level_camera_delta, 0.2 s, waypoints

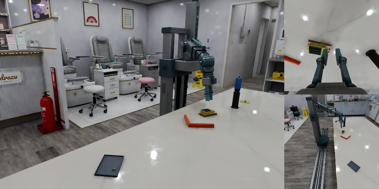R 426 337 1144, 10 99 -12, 75 0 67, 24. Base. Camera 425, 0 27 96, 100 0 0

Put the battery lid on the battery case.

R537501561502465502501 B500500500
